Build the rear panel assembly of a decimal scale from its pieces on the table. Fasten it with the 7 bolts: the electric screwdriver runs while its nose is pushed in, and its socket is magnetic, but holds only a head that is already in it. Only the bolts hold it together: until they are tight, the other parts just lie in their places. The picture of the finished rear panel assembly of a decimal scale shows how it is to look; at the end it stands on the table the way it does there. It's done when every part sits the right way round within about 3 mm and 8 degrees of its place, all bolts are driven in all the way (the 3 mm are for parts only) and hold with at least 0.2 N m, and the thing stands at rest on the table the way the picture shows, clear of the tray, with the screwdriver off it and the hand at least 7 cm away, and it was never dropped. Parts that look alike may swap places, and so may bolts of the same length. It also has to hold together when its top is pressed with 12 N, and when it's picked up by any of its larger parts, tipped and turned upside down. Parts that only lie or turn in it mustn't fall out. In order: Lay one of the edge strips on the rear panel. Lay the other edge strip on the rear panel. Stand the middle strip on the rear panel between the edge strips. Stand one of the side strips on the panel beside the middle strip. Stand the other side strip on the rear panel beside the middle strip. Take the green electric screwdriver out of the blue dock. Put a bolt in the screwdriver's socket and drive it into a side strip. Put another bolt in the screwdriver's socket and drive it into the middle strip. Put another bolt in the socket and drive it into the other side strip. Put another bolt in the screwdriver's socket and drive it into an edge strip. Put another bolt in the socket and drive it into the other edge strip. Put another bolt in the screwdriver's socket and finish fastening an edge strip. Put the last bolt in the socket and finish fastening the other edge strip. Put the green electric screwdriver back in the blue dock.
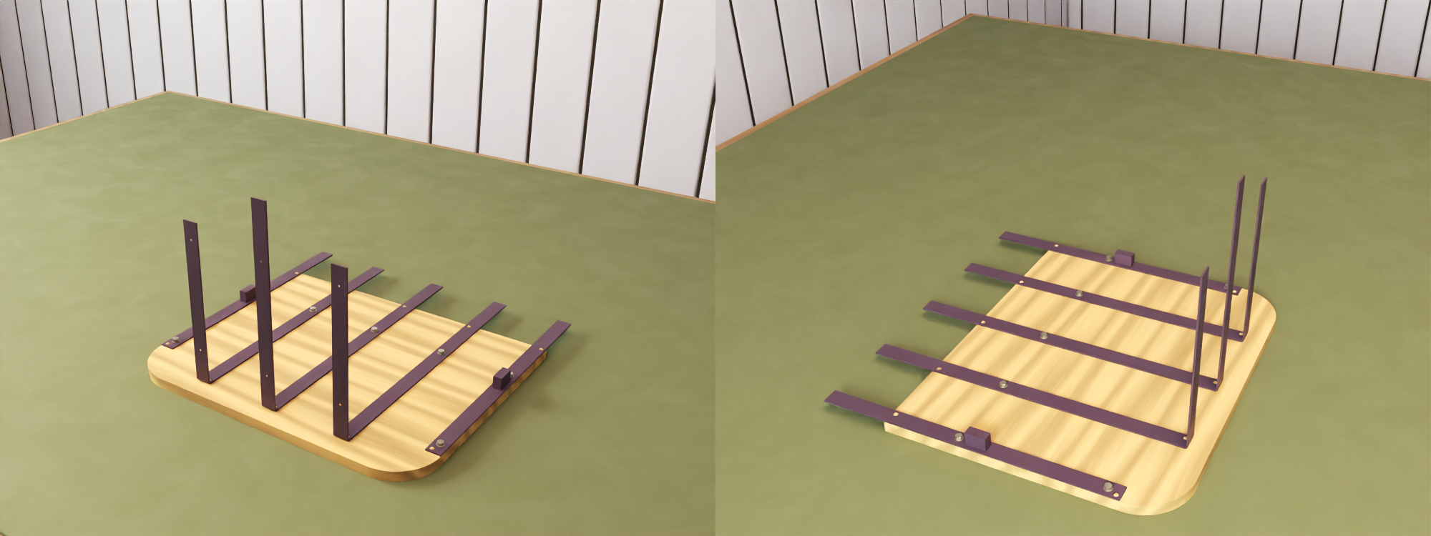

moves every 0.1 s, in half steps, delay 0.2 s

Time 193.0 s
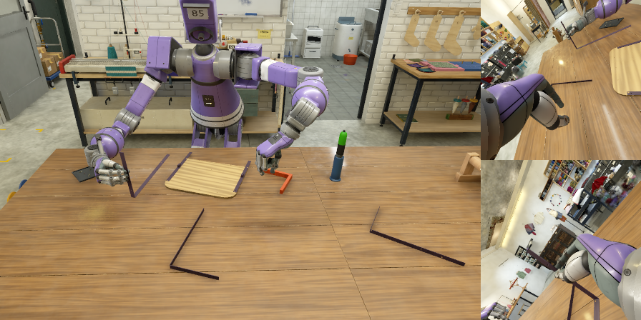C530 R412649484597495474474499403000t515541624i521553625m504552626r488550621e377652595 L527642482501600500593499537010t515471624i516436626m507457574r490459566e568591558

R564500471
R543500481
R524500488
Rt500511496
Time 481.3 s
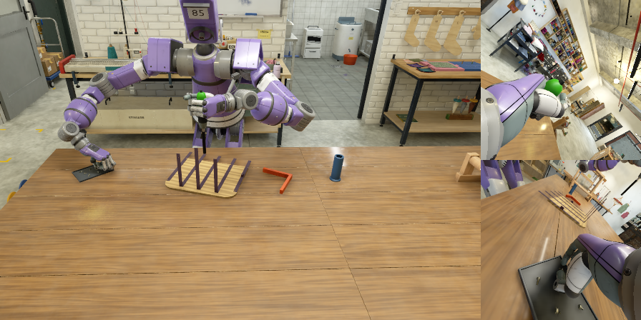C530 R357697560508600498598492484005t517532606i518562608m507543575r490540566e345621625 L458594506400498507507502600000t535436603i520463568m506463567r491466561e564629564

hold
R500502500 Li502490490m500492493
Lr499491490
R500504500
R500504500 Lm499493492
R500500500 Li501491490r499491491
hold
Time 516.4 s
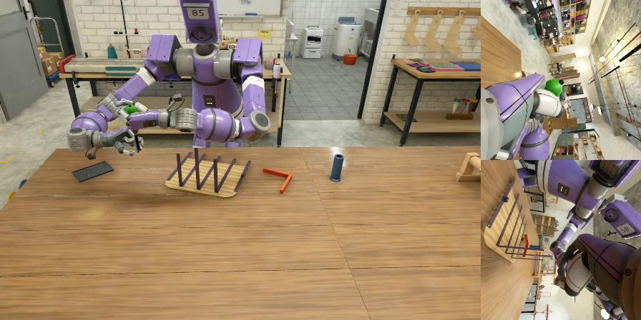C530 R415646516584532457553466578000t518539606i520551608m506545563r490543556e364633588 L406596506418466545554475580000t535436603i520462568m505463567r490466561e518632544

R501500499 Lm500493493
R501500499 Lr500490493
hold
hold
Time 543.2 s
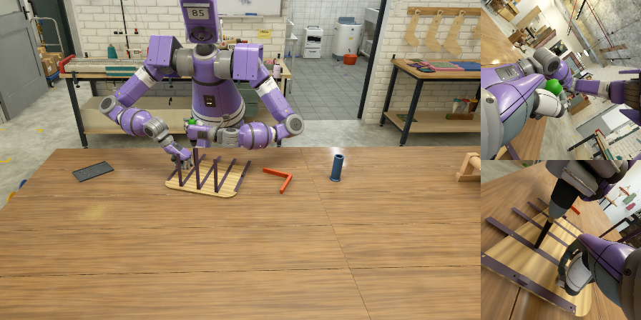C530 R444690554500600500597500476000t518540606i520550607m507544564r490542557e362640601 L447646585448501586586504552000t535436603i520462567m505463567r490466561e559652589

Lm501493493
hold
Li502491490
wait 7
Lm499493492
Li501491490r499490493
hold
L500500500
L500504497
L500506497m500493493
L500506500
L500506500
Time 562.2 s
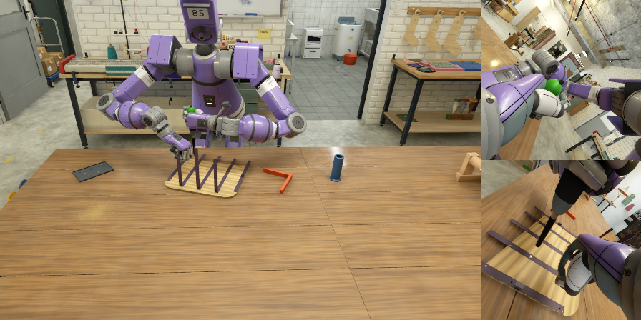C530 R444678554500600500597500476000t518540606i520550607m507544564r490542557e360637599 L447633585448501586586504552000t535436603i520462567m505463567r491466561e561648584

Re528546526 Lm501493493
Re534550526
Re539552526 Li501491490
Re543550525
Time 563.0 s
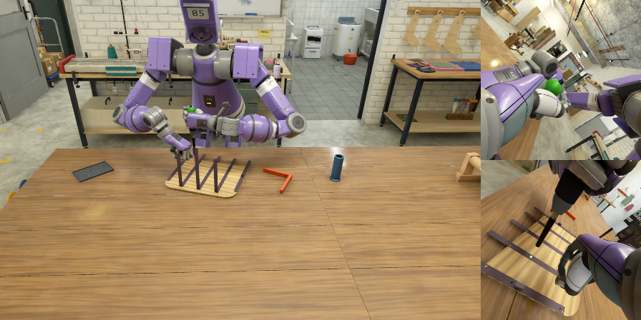C530 R444679554500600500597500476000t518540606i520550607m507544564r490542557e371652607 L447633585448501586586504552000t535436603i520462567m506463567r491466561e561648584

hold
Lm499493493
Lr499490493
hold
R497500500500502500500 Lr500490493
R480500500500508497500t500501499i499500499m500500502r500499502
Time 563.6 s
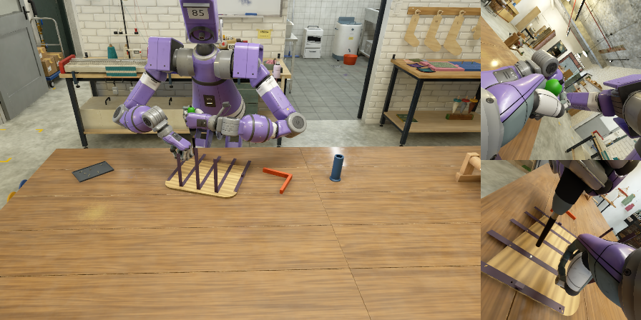C530 R444678554499600500597500476000t518540606i520550607m507544564r490542557e372652607 L447633585448501586586504552000t535436603i520462567m505463567r490466561e561648584

R459502501499514496500t500496500i499506500m500500506r500499505
R435502502499522493500t500492501i498511501r500499505
R418502504499528490500i499510501m500500504r500499506 Lr499491492
R407502504499532490500i499506501m500500502r500499505 Li501491490
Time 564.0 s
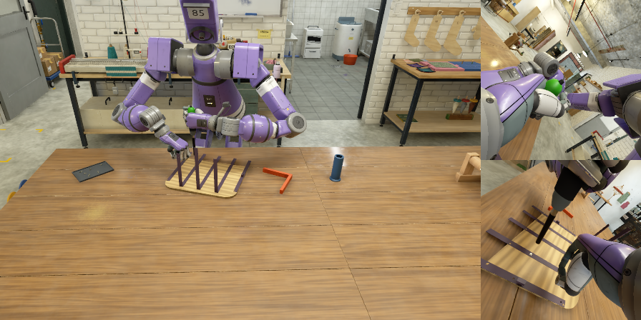C530 R440679554501600499596499471000t518540605i519552607m507544566r490541559e369651611 L447633585448501586586504552000t535436603i520462567m505463567r491465561e561648584

R401502504497534491500m500500502 Lm501493492
R397500503497536491500m500499504e455444583
R395500504499536493500m500500502
R397500505500536494500m500500502
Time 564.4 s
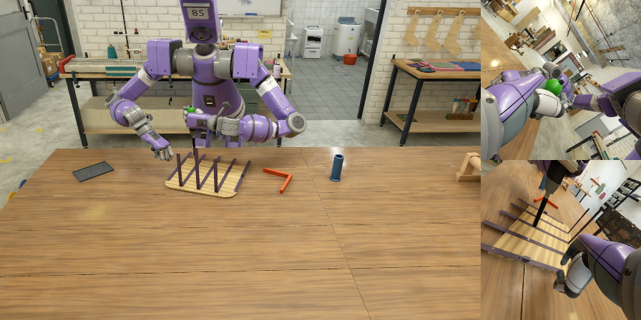C530 R422679555508600497586492450005t518533607i518562608m507544571r490540566e357641627 L447633585448501586586504552000t535436603i520462567m505463567r490466561e561648584

R399498505500536494500e478440560
R398496507501536496500 Lm500493493
R399494508503536497500
R398492510506538500500e506482547
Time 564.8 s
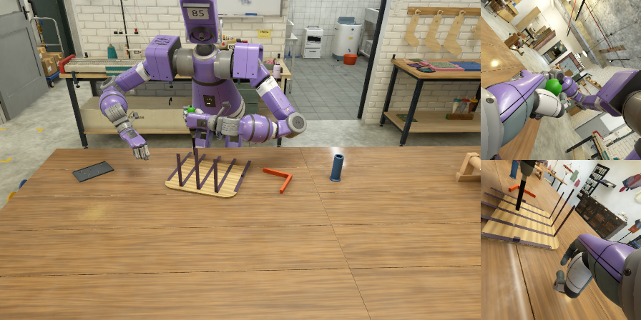C530 R399678555512599494569487429006t518532607i518562608m507544574r490540566e350628643 L447633585448501586585504552000t535436603i520462567m506463567r491466561e561648584

R401490510507536502500
R409492510508536503500
R421494510508536503500
R435498507507536504500
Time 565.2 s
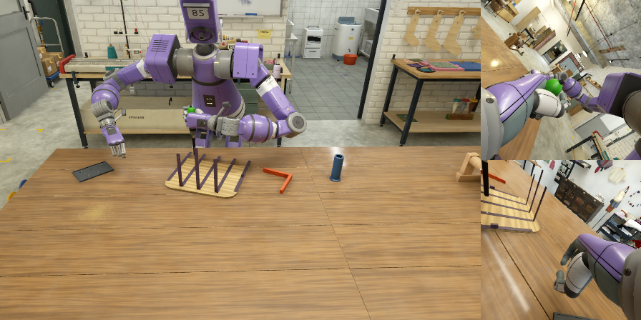C530 R378676557512599493548489413006t518532607i518562608m507544574r490540566e351623653 L447633585448501586586504552000t535436603i520462567m506463567r491466561e561648584

R446502505504536504500 Lm499493493
R455506505504536504500
R462508504503536503500
R469512502503538503500
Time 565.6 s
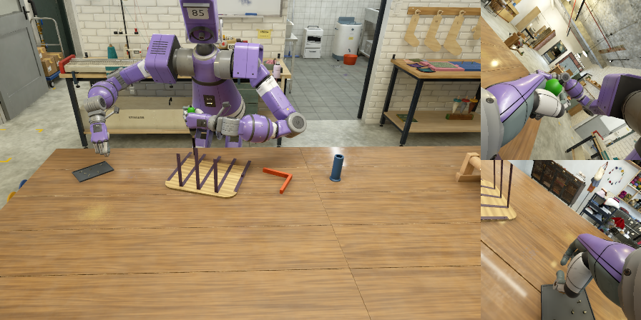C530 R363676559508600495523493403006t518532607i518562608m507544574r490540566e353624658 L447633585448501586586504552000t535436603i520462567m505463567r490466561e561648584

R472514502501536504500 Li501492489
R475514502501536504500 Lm500493493
R477516502501538504500 Lr499490493
R482516501499538504500
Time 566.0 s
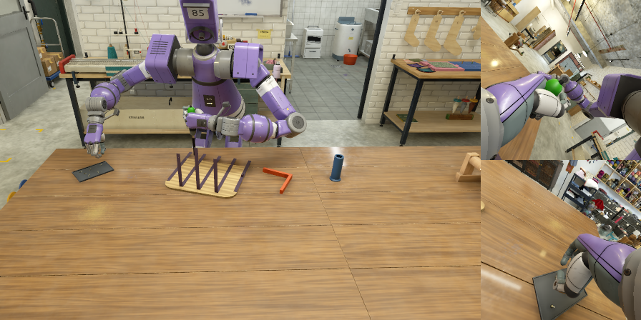C530 R356678560505600495496496400006t518532607i518562608m507544574r490540566e356627660 L447633585448501586586504552000t535436603i520462567m505463567r490466561e561648584

R484518501499536504500
R486520503500536503500
R487520501501536504500
R487520501499536504500 Lm501493493
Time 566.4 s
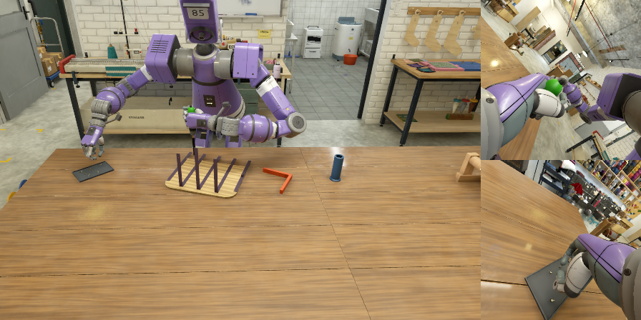C530 R351682560501600494469495405006t518532607i518562608m507544574r490540566e361635661 L447633585448501586586504552000t535436603i520462567m505463567r490466561e561648584

R490520501499536504500
R491520503499536504500
R493520501499536504500
R494518500500530503500 Li501491490
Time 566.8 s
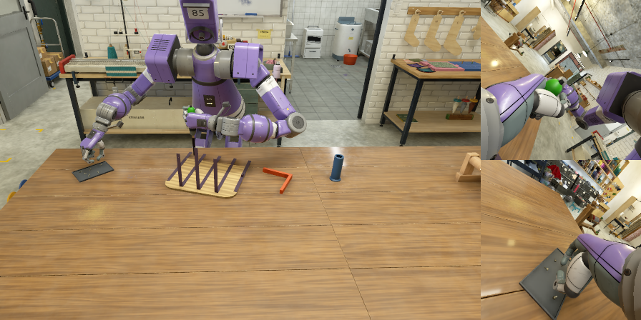C530 R348686560498600494445493416006t518532607i518562608m507544574r490540566e368644659 L447633585448501586586504552000t535436603i520462567m506463567r490466561e561648584

R496514499500524503500 Lm500493493
R497510500500516503500
R499508501500512503500
hold
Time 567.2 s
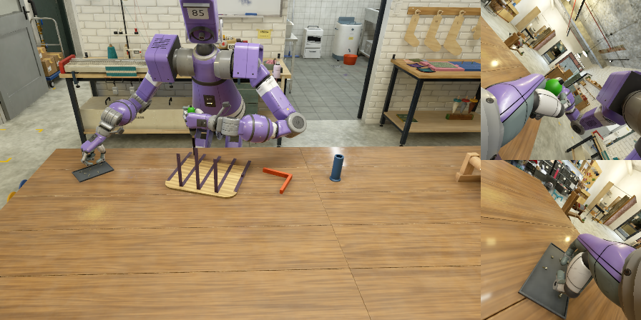C530 R347689560494600494428492431006t518532607i518562608m507544574r490540566e375652655 L447633585448501586586504552000t535436603i520462567m506463567r490466561e561648584

hold
R500500500
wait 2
Lm499493493
hold
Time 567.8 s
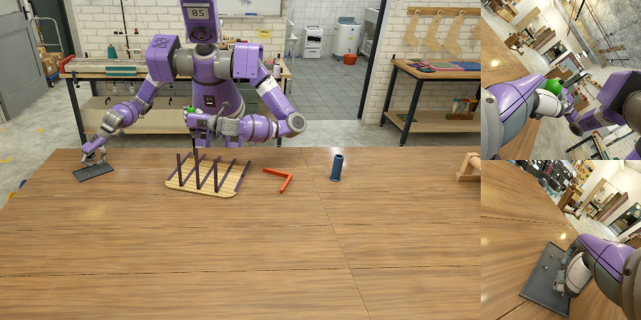C530 R347691560493600494425491435006t518532607i518562608m507544574r490540566e377654654 L447633585448501586586504552000t535436603i520462567m505463567r490465561e561648584

hold
hold
hold
hold
hold
Lm500493492r500491492
hold
hold
Lm501493493
hold
hold
hold
hold
Lm500493493r499490493
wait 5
Lm499493493
Lr498491492
hold
hold
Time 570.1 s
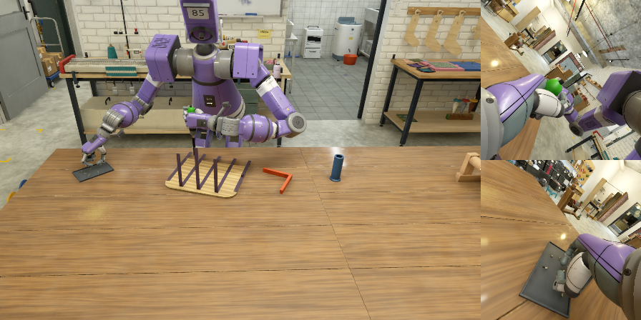C530 R347691560493600494425491435006t518532607i518562608m507544574r490540566e377654654 L447633585448501586586504552000t535436603i520462567m505463567r490466561e561648584

hold
hold
hold
Lr500490492
Lm501493493
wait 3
R504502496500494500500
R509504492500488500500
R513506487500480500500
R514508483499474499500
R516508482499472499500 Lr499490493
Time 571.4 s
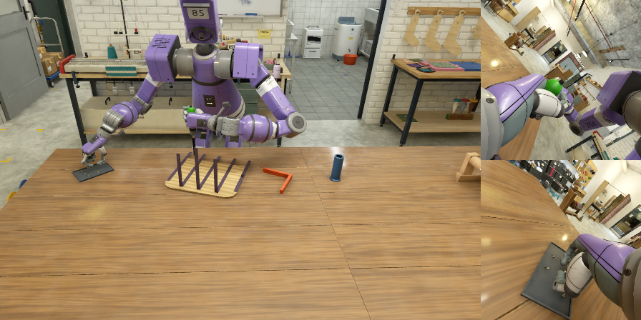C530 R347691559493600494427491432006t518532607i518562608m507544574r490540566e376653654 L447633585448501586586504552000t535436603i520462567m506463567r491466561e561648584

R516510482500474500500
R512518489500484500500 Lm499493493
R504526496500492500500
R501518499
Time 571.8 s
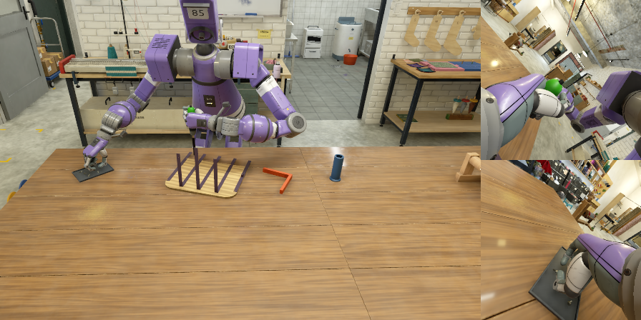C530 R351693556494600493442491419006t518532607i518562608m507544574r490540566e372650654 L447633585448501586586504552000t535436603i520462567m506463567r491466561e561648584

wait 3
R500500500 Lm500493492
hold
hold
Lr499491492
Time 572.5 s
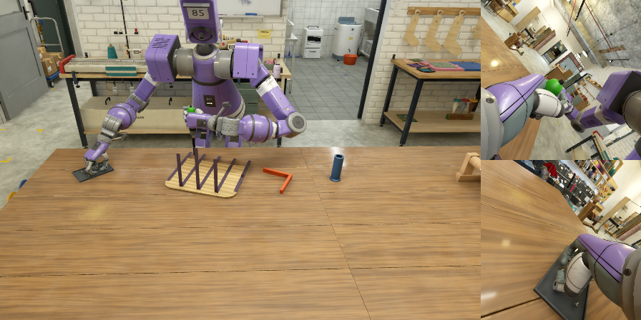C530 R351696555494600493445491417006t518532607i518562608m507544574r490540566e373650654 L447633585448501586586504552000t535436603i520462567m505463567r491465561e561648584

R500502500 Lm501493493
R500504500
R500504500
R500506500
R500500500
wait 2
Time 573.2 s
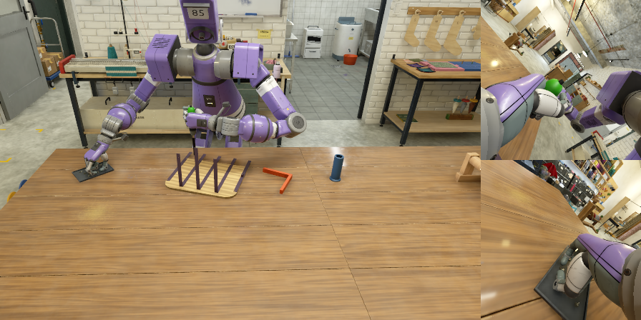C530 R351697555494600493445491417005t517533606i518562608m507544574r490540566e373650654 L447633585448501586586504552000t535436603i520462567m506463567r490466561e561648584

Lm500493493
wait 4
Rt500499500 Lm499493493
R500502500
Rt500502500i500497500
R500502500t500504500i500495500 Lr499490493
Rt500504500i501495500
Rt500503500i501495500 Lm500493493
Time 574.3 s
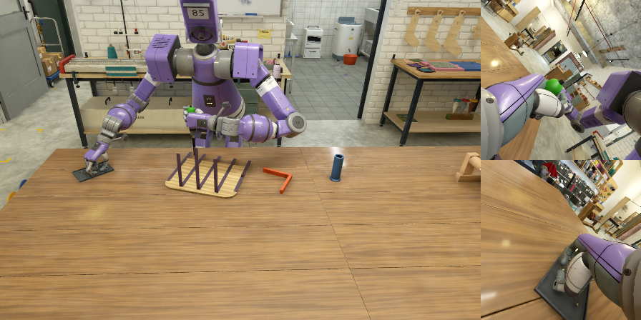C530 R351697555494600493445491417004t517533606i518560608m507544574r490540566e373650654 L447633585448501586586504552000t535436603i520462567m505463567r490466561e561648584

R500502500i501495500
Ri500495499
Rt500502500
Rt500502501i500498500
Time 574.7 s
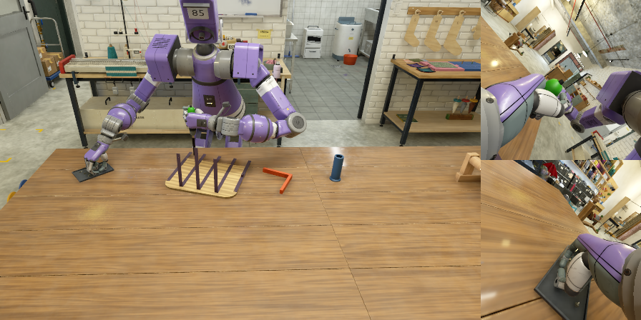C530 R351697555494600493445491417000t517537606i519554608m507544574r490540566e373650654 L447633585448501586586504552000t535436603i520462567m505463567r490466561e561648584

Rt500503500 Lm501493493
Rt500499500
Rt500501499i500497498m500500499r500500499
Rt501503498i501496497m500500497r500500497
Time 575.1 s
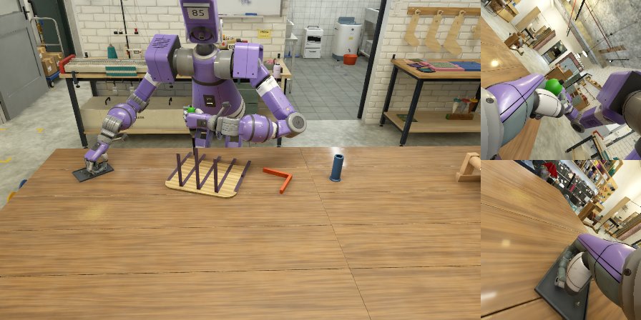C530 R351697555494600493445491417000t517539606i519552608m507544574r490540566e373650654 L447633585448501586586504552000t535436603i520462567m506463567r490466561e561648584

hold
Ri501496498m500500497r500500497
R500498500m500500497r500500497
R500490500m500500497
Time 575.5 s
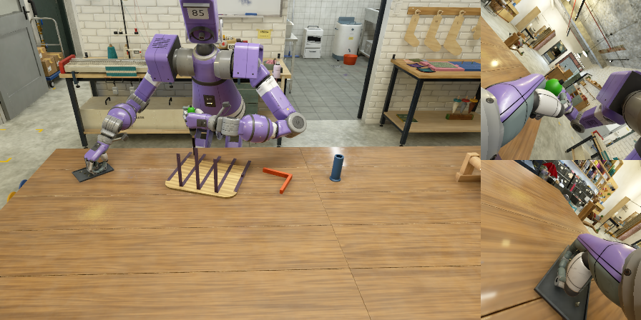C530 R351697555494600493445491417000t518539606i519551608m507544571r490540563e373650654 L447633585448501586586504552000t535436603i520462567m506463567r490466561e561648584

R500482500m500500497r500500497
R500480500t500504498m500500497 Lm500493492
R500484500m500500497r500501497
Rm500500497
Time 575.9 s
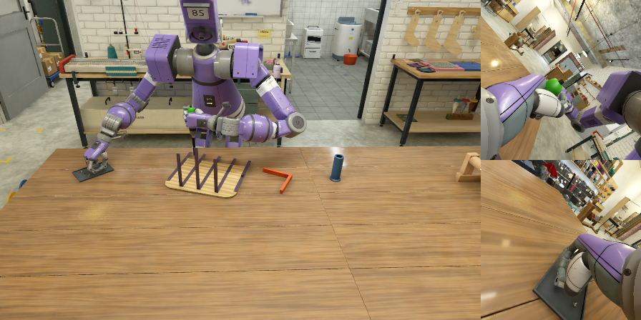C530 R351695555494600493445491417000t518538606i520551608m507544567r490540560e372650654 L447633585448501586586504552000t535436603i520462567m506463567r490466561e561648584

Rm500501498 Lm499493493
Rr500501499
hold
Rr500501499 Li502492489
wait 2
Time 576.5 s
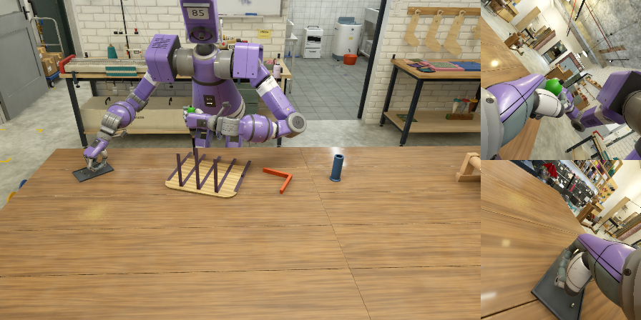C530 R351693555494600493445491417000t518538606i520551608m507545564r490542556e372649654 L447633585448501586586504552000t535436603i520462567m505463567r490466561e561648584

Lm500493493r499491492
hold
hold
Li501491490
Lm501493493
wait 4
Lr500490493
Lm500493493
hold
hold
hold
Lm499493493
Li500491490
hold
Lr499491492
hold
hold
hold
Li501491490
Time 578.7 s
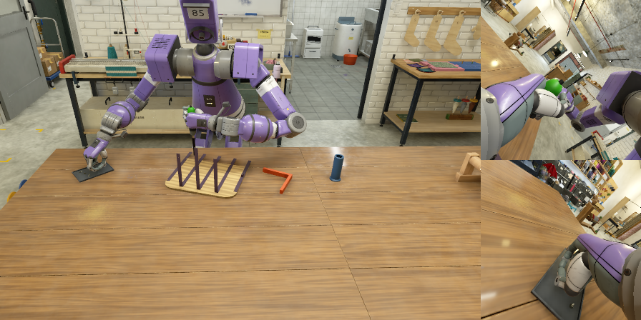C530 R351693555494600493445491417000t518538606i520551608m507545564r490543556e372649654 L447633585448501586586504552000t535436603i520462567m505463567r491466561e561648584

hold
Lm501493492
Li502492490
hold
Lr499490493
Lm500493493
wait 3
Rt501504498
hold
hold
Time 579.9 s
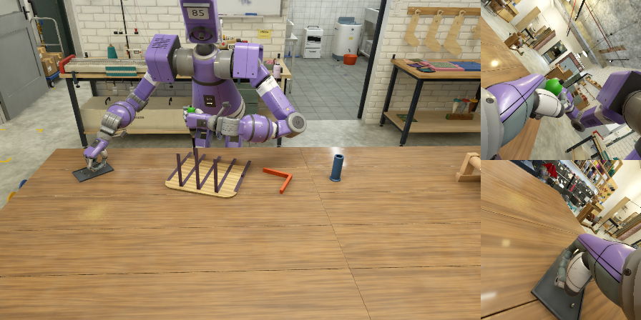C530 R351693555494600493445491417000t518538606i520551608m507545564r490543556e372649654 L447633585448501586586504552000t535436603i520462567m506463567r491466561e561648584

R500498500 L499498499i501491490r498491493
R500486500 L499484487501500504500m499493493
R501472499 L496466473504500513500
R503460494501496507500 L488448456505498517500
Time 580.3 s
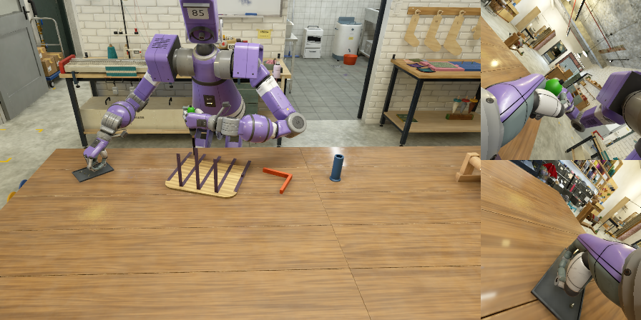C530 R351693555494600493445491417000t518538606i520551608m507545564r490543556e372649654 L447633585448501586586504552000t535436603i520462567m506463567r490466561e560648584

R507454487504492513500 L481436446505496517500i501491490
R510460482505490520500 L478438446503492514500
R513474479507488524500 L478450457503488509500r500490492
R515486478507486524500 L478462469500486503500
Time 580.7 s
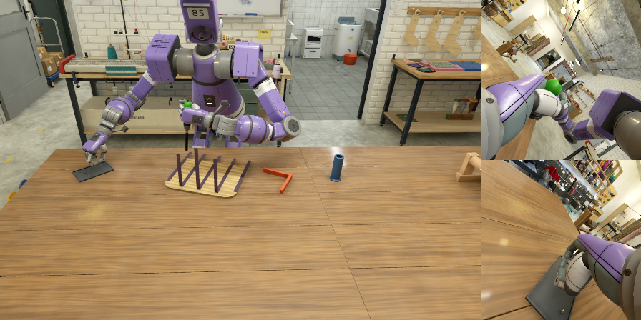C530 R352684553488599494449489415000t518538606i520551608m507545564r490543556e369648653 L444621575447491584584512554000t535436603i520462567m505463567r490466561e554651580

R516492479507486524500 L479470476499484499500m501493493
R516498479507488524500 L479476478499484496500
R517502480507486524500 L478480480499486493500
R520504481507484524500 L472484480499488493500e498472460
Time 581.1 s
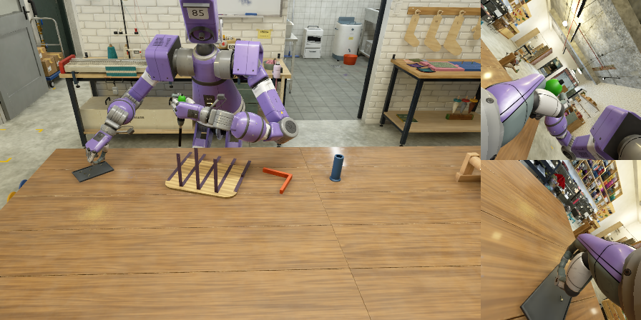C530 R355681549470595497460485410000t518538606i520551608m507545564r490543556e366648647 L439613568439489578577513562000t535436603i520462567m506463567r491466561e551650574

R522502482507484524500 L468486478497490494500
R523502483505484523500 L464488477497492494500
R527502485505482520500 L461488477497494494500e480470453
R529502486505480520500 L457490475497494494500
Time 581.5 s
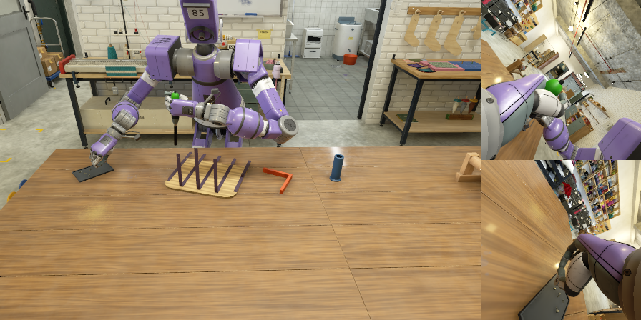C530 R358681545454589497473483405000t518538606i520551608m507545564r490543556e366649642 L432610563433493574573510568000t535436603i520462567m506463567r491466561e549645566

R530502488505480520500 L455492474500494494500
R533502488505480520500 L452492474500496494500
R534502489505478520500 L450492474497498494500m499493493
R536502491504478518500 L448494469497500494500
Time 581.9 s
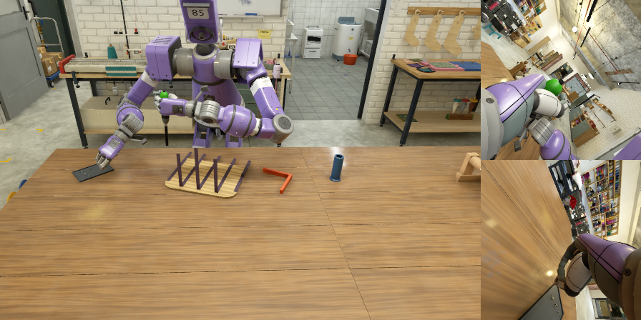C530 R364681542441581493489484402000t518538606i520551608m507545564r490543556e366650639 L422608558430495571571508570000t535436603i520462567m506463567r491466561e543640557

R534500492504478518500e496500490 L448496469499500496500
R537502492504478518500 L447496471500500494500
R535502494505478517500 L445498472500502494500
R537500492505478517500 L444498471m500493493
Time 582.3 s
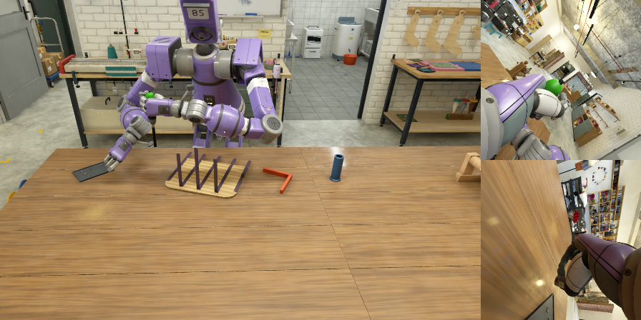C530 R371681539432572486508488401000t518538606i520551608m507545564r490543556e367651637 L411607551430498571571506570000t535436603i520462567m505463567r491466561e532638550

R538500494505478517500 L440498469499502496500
R540498489504478518500 L440498469499502496500
R540496487502478520500 L444500471499502496500
R546494481501478521500 L443504469499502496500i501492489
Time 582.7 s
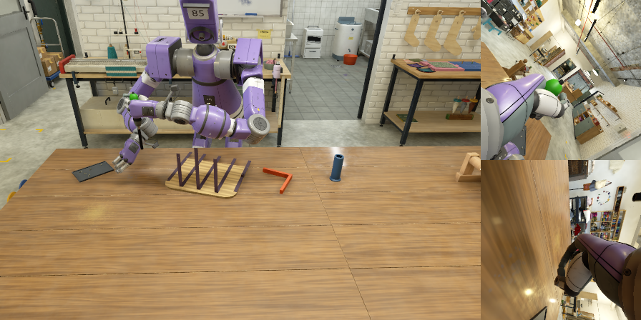C530 R379681537426563477524494403000t518538606i520551608m507545564r490543556e367652634 L399607545432499573573504568000t535436603i520462567m505463567r491466561e518636546

R547490474500480520500 L441504468499502496500
R547484465497484523500 L441508471500502494500e435480499
R547478457494488525500 L445512475499502496500m501493493
R548472448490492524500 L455514479500502497500r499490493
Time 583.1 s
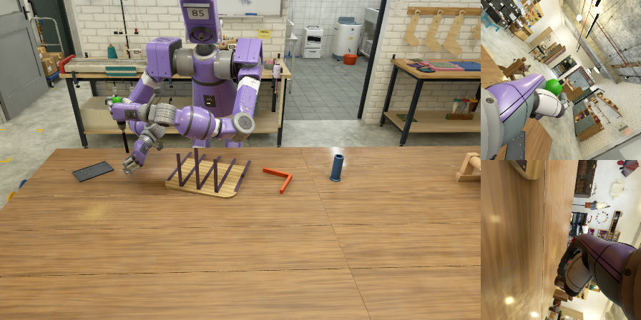C530 R388679532421551466539499408000t518538606i520551608m507545564r490543556e370654630 L386608539434501575575502566000t535436603i520462567m505463567r491466561e504634546

R543470444487496521500e539522443 L466518482e463484499
R535468444486502517500 L478518488499500499500
R526472450487504513500 L487516493i501491490e492490497
R520476461489504508500 L494512497
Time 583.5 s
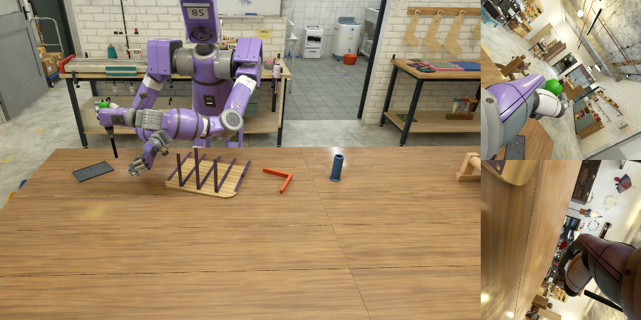C530 R397672521415534459543499410000t518539606i520551608m507545564r490543556e378659619 L377611535435502576576501565000t535436603i520462567m506463567r491465561e492631547

R513482473491504506500 L497508497m500493493e503492494
R507492487494502503500 L500504500500500497500
hold
hold
